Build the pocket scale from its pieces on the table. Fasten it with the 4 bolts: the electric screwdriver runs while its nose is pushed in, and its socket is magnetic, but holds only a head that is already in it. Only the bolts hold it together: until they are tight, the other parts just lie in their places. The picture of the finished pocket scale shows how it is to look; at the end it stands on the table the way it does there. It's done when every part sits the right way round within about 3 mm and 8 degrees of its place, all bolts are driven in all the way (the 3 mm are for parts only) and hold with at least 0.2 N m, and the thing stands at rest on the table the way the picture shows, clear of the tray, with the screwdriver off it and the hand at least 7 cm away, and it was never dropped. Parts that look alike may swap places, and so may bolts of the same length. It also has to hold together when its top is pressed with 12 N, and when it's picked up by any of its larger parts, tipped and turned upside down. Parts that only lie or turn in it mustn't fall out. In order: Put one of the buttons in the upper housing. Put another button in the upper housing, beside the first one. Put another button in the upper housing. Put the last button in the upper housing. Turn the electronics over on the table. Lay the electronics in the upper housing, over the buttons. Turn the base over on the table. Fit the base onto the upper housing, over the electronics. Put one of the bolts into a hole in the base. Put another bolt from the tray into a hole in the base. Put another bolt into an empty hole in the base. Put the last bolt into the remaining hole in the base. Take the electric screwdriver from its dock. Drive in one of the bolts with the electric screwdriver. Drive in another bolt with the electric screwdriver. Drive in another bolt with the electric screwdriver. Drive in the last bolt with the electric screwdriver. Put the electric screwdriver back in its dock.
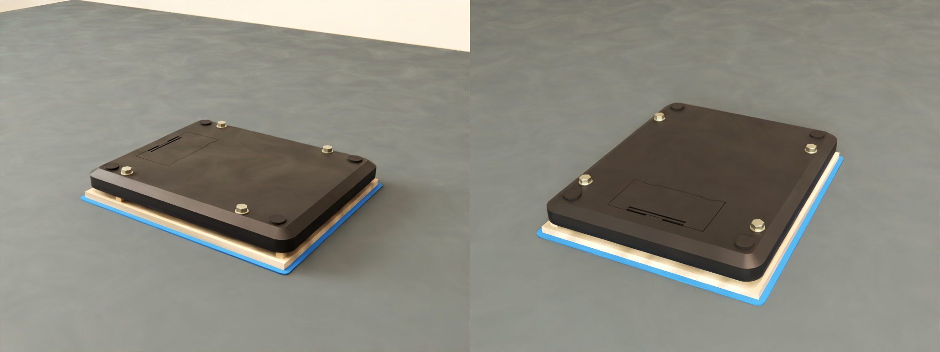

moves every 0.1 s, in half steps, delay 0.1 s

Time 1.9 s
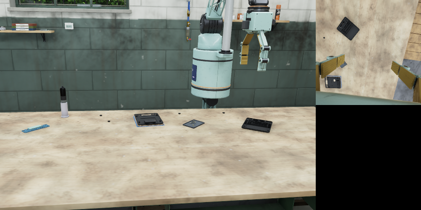C517 R608550567500600500511500401176e602389656

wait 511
R500500500
R500506500
R500514500e500514500
R500524500e500526503
R500532500e500534503
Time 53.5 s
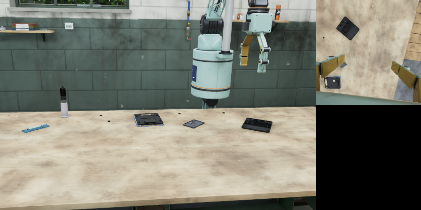C517 R608552567500600500511500401176e602390656

R500538500e500538500
R500544500e500544500
R500552500e500552500
R500558500e500560503
R500562500e499566506
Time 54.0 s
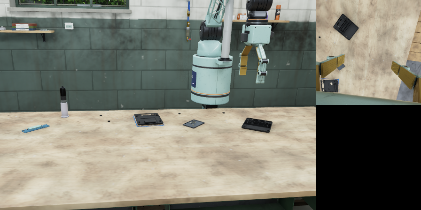C517 R608565567500600500511500401176e602401656

R500566500e499574508
R500570500e500582513
R500574500e499590518
R500574500e498598524
R500574500e497604530
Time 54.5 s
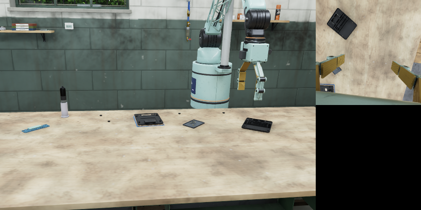C517 R608584567500600500511500401176e602417653

R500572500e498610537
R500572500e497614542
R500570500e497618550
R500566500e497620555
R500560500e496618561
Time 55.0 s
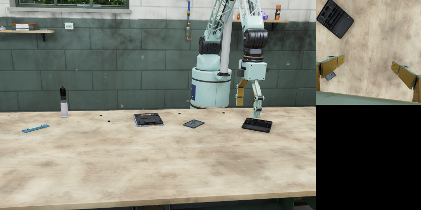C517 R608604567500600500511500401176e602434649

R500554500e497616565
R500548500e496614568
R500540500e495608569
R500532500e495602569
R500526500e496594568
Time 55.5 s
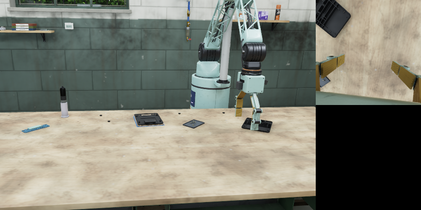C517 R608618567500600500511500401176e603447648

R500518500e497584565
R500510503e497570560
R500502503e497558552
Re498548544
Re498540534
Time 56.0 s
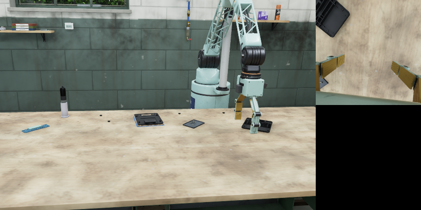C517 R608621567500600499511499401176e602455652

Re498530524
hold
hold
hold
R500502500
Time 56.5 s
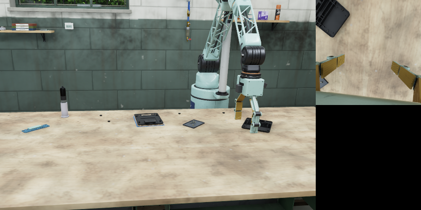C517 R608621567500600499511499401176e602459656

hold
hold
hold
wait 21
R494500499
R486500498500502500500
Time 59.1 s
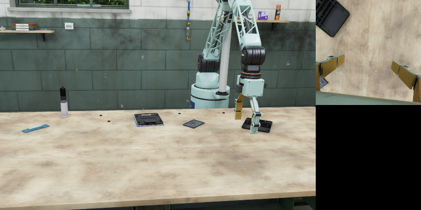C517 R608621567500600500511500401176e602459656

R468496497500504500460
R447494493500506500460
R426490491500506500460
R410490490500508500460
R401488492500510500460
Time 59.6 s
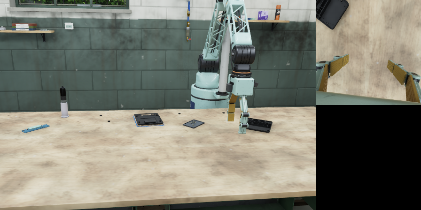C517 R594619565500600500507500400145e596459656

R396490496500510500460
R396494498500510503460
R397494500500512503460
R400494503500512503462
R398492507500510503500
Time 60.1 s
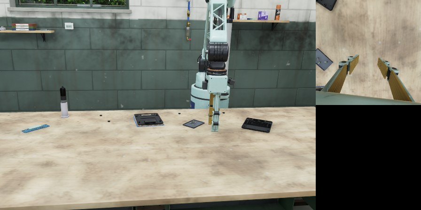C517 R566617564501600500496500400073e580460656

R399494509500510503500
R398496512500512503500
R398498514500512503500
R399500519500510503500
R401502522500510503500
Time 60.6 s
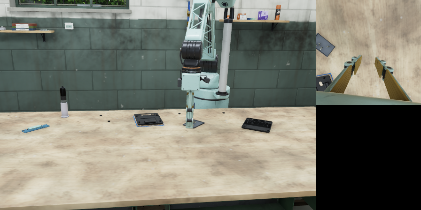C517 R537616568501600499485500401056e564461659

R402500526500512503500
R402498529501512502500
R401498532502512503500
R404502535501512504500
R408504537500512503500
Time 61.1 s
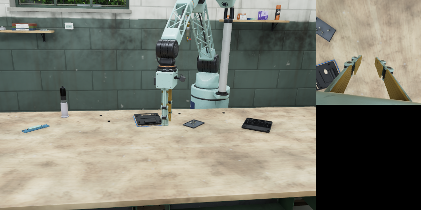C517 R510616576501600500475500403056e549462663

R407506540500510503500
R407508546501510502500
R407508550501512502500
R408510554501512504500
R411508558501512504500
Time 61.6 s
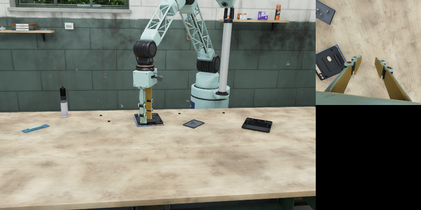C517 R484618588501600499464500407056e534464669

R413508558501510502500
R416510558501510502500
R421514558501512502500
R425514560501512504500
R424514565501510504500
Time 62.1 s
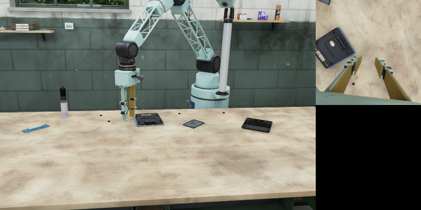C517 R461621604501600499454500411056e520465677

R426512568501510502500
R426516568501510502500
R427520570501510502500
R430518576502510503500
R436518571502510503500
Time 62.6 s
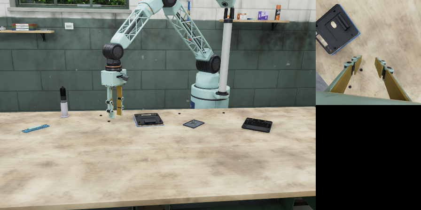C517 R441625623501600499446500416056e508467686

R450514560501508502500
R463512548501506502500
R477506532
R488502517502502503500
hold
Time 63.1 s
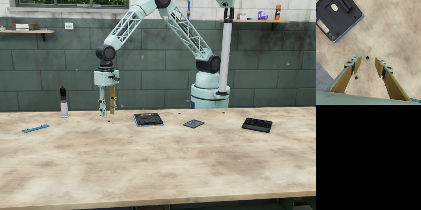C517 R430628637501600499441500419056e499468694

hold
hold
hold
hold
hold
hold
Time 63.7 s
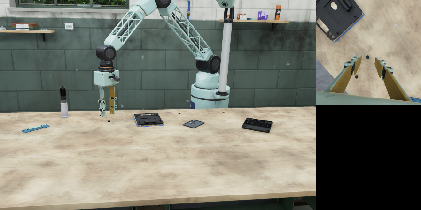C517 R429628637500600500441500419056e500468693

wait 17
R501500502500500500467
R500500500500504500500
R500502500500510500500
R499504498502518499500
R499506498502524499500
R502508499503530500500
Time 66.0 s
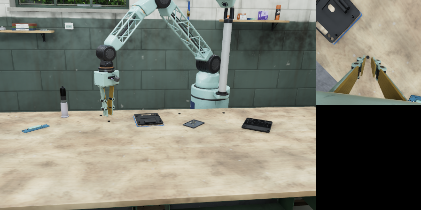C517 R429629637500600500435500424024e499468693

R503508500503534500500
R502506499503534500500
R499506498503534500500
R500508497503534500500
R500508500503534500500
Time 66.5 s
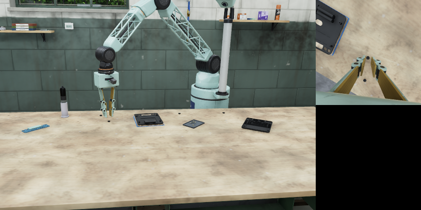C517 R430630636501600503414502448023e499470691

R500508500503532500500
R500506497503532500500
R500508497503534500500
R500508500504534502500
R500508500504534502500
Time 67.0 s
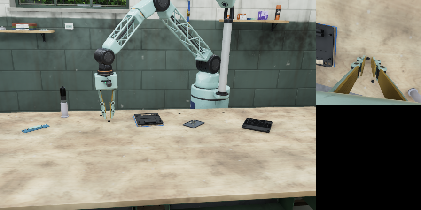C517 R430633636502600505402503479023e498473689

R502508499504534502500
R500508497504534502500
R500508497504532502500
R502506499504530502500
R502506499501528502500
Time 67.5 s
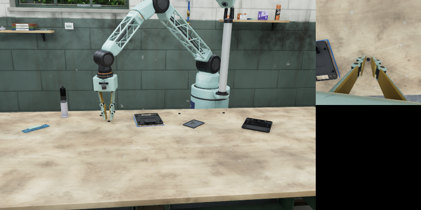C517 R430635636502600508401501512023e497475687

R499510498501522502500
R498512501501514502500
R500514500
R500512500500502500500
R499510498
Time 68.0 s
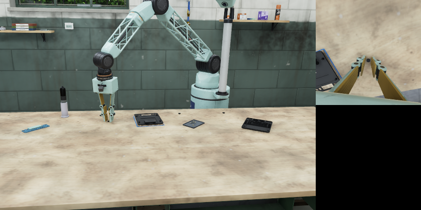C517 R430637636503600509404500529023e496477686

R500504500
R500504500
R500504500500500500490
hold
hold
hold
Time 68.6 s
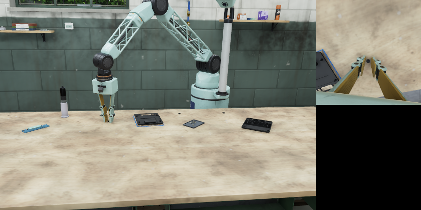C517 R429638636503600509404500529017e495478686

hold
hold
R501502502500500500497
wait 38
R500502500
R500498500
R500494500
R504484502500498500500
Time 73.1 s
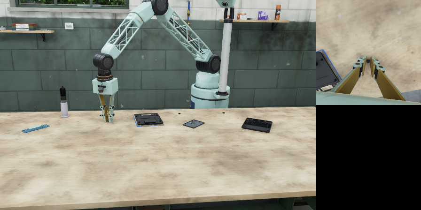C517 R430638636503600509404500530016e496478686

R505474504
R517466510500494500500
R533462517497488500500
R552464526497484500500
R565472533496480498500
